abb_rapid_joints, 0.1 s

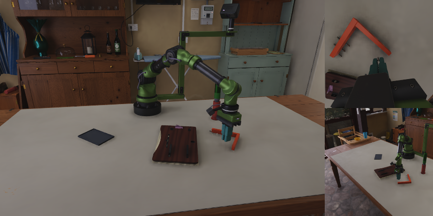R joints -25 55 16 61 -36 77 -90, 473 302 46, 1 0 -100, 95 31 1, 6. Camera 1257 -93 507, -92 14 -36, 15 99 0
MoveAbsJ [-24.6,55.4,15.6,61.2,-35.9,76.8,-89.5], vmax, fine, tool0;
g_MoveTo 6.4;

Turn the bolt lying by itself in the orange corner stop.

MoveAbsJ [-25.9,55.1,14.0,60.9,-34.4,77.2,-81.0], vmax, fine, tool0;
g_MoveTo 7.0;
